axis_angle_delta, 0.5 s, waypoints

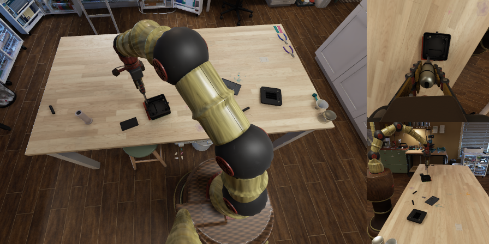R 597 366 222, 2 0 -100, -91 -41 -2, 32. Base. Camera 39 191 955, 41 -4 -91, -9 -100 0

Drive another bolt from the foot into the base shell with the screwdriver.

position: 0.0 -0.2 -0.8; gripper: 0.0
base: 0.0 0.0 0.0
